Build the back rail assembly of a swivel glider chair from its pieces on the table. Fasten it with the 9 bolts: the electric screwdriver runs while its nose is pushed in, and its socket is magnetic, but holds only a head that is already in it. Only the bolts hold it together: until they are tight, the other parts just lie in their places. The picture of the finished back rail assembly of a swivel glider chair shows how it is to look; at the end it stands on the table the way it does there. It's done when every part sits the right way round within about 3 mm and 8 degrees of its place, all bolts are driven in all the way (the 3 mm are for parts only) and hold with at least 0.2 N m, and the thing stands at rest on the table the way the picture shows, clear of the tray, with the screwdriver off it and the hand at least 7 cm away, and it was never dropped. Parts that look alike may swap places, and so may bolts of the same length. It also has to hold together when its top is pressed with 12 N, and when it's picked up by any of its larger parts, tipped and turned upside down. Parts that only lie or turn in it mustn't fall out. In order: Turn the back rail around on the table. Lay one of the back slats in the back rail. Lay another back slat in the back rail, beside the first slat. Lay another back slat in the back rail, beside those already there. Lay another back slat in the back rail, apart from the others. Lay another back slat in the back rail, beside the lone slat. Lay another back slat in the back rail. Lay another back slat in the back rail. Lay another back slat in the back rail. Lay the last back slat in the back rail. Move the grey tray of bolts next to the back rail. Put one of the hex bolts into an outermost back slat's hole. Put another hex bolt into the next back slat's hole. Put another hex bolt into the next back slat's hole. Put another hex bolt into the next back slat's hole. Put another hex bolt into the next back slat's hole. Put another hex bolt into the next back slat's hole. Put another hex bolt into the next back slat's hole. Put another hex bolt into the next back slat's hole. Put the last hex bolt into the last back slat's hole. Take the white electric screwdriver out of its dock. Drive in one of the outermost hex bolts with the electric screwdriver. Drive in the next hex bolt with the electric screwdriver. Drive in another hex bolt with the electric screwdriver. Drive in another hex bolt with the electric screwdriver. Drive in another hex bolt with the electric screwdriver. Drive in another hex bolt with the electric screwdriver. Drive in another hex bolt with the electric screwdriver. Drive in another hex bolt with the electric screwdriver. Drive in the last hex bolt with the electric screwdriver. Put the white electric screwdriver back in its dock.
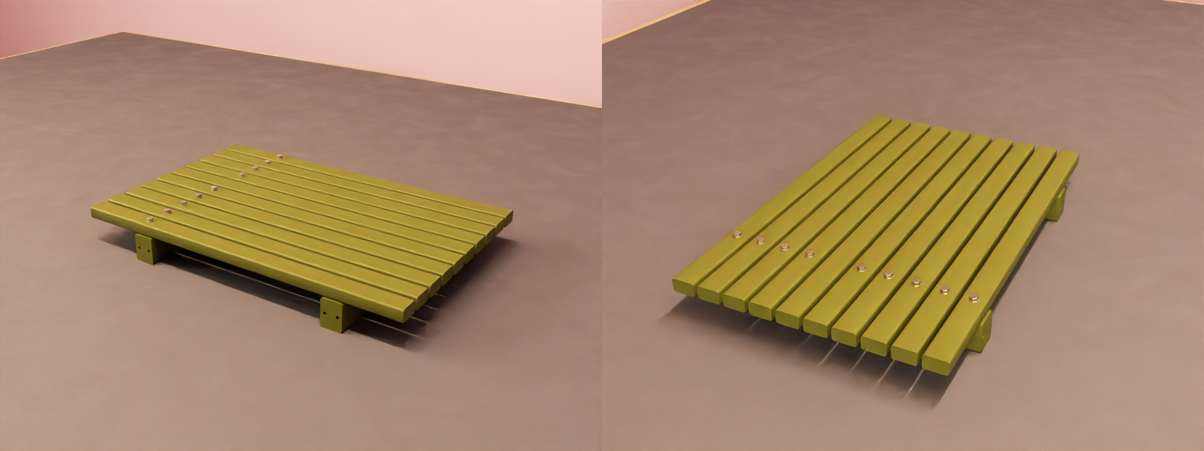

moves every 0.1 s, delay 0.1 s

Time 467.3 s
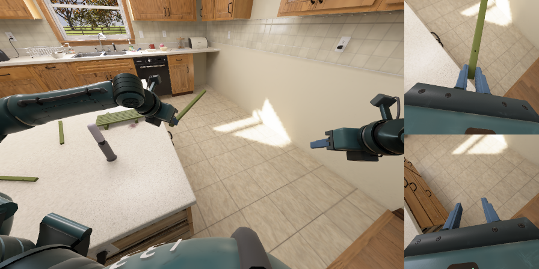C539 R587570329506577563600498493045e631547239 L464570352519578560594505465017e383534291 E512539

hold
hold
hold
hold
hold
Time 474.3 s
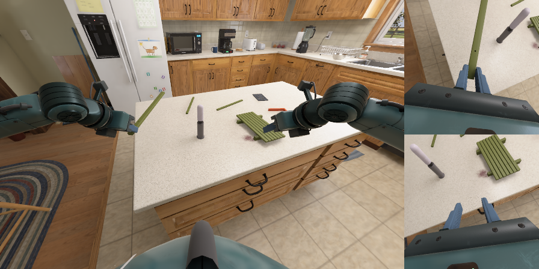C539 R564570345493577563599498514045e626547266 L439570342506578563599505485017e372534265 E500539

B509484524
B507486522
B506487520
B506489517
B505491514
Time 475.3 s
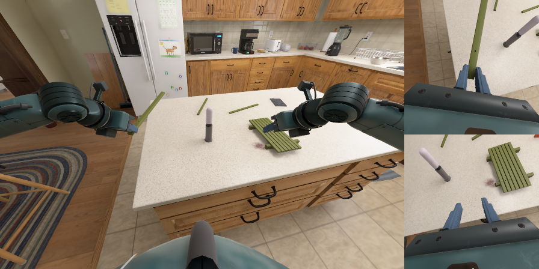C539 R564570345492577563599498514045e626547266 L439570342506578563599505485017e372534265 E500539

B500498501
B500495501
B501492501
B501490502
B501487502
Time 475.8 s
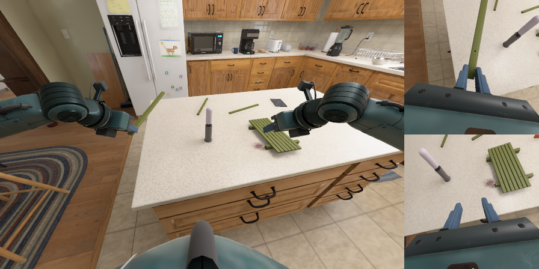C539 R564570345493577563599498514045e626547266 L439570342506578563599505485017e372534265 E500539

B502485503
B502483503
B502480504
B502478504
B502476505
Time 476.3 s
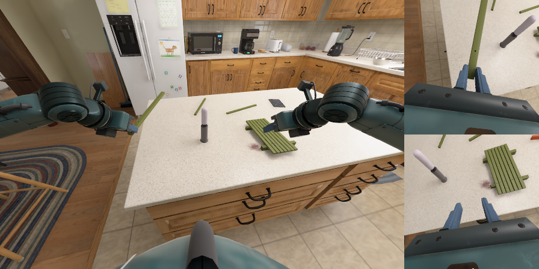C539 R564570345493577563599498514045e626547266 L439570342506578563599505485017e373534265 E500539

B503474505
B503472505
B503470505
B503469506
B504467507
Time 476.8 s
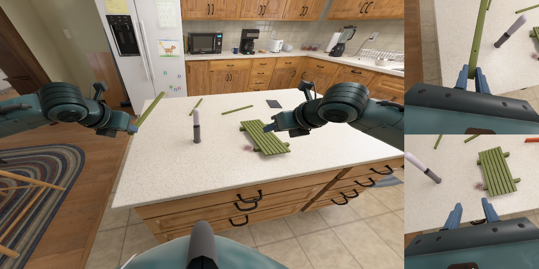C539 R564570345493577563599498514045e626547266 L439570342506578563599505485017e372534265 E500539

B504466507
B504464507
B504463507
B504462507
B504461507
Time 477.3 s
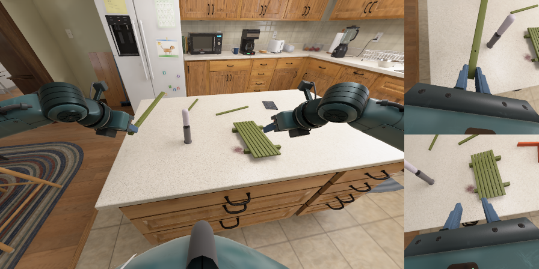C539 R564570345493577563599498514045e626547266 L439570342506578563599505485017e372534265 E500539

B504460507
B504460507
B504460508
B504459508
B504459508
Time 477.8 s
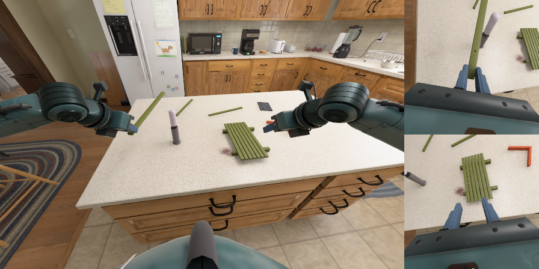C539 R564570345492577563599498514045e626547266 L439570342506578563599505485017e372534265 E500539

B504459507
B504460507
B504461508
B504461508
B504461507
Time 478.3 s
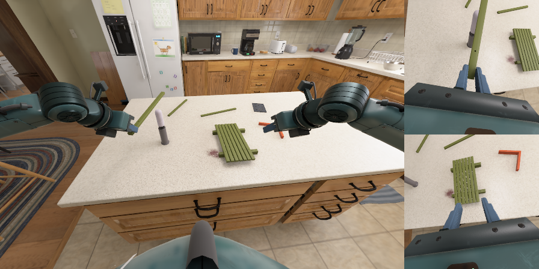C539 R564570345492577563599498514045e626547266 L439570342506578563599505485017e372534265 E500539

B504463507
B504464507
B504465507
B504466506
B504467506
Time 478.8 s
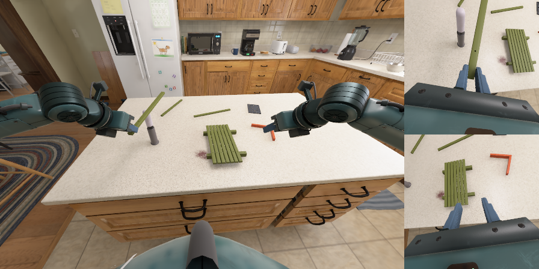C539 R564570345493577563599498514045e626547266 L439570342506578563599505485017e372534265 E500539

B503469506
B503471506
B503473505
B502475504
B502477504
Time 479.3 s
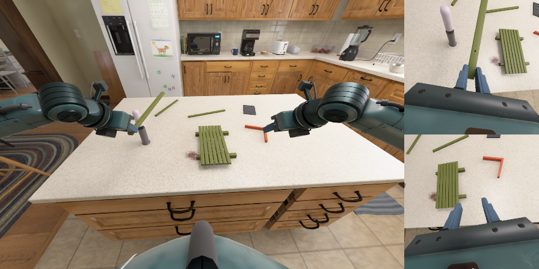C539 R564570345492577563599498514045e626547266 L439570342506578563599505485017e372534265 E500539

B502479504
B502482504
B502484503
B501486502
B501489502
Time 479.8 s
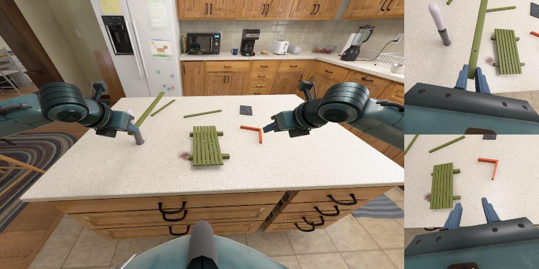C539 R564570345492577563599498514045e626547266 L439570342506578563599505485017e372534265 E500539

B501492502
B501494501
B500496501
hold
hold
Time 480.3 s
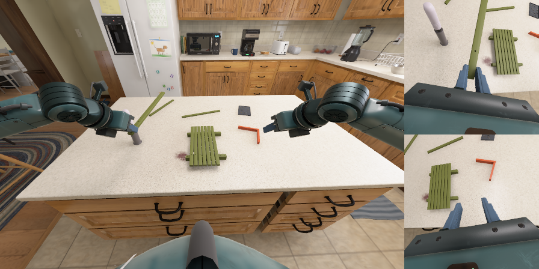C539 R564570345492577563599498514045e626547266 L439570342506578563599505485017e372534265 E500539

hold
hold
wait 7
L501501500
L505505501
L512510502499499501500
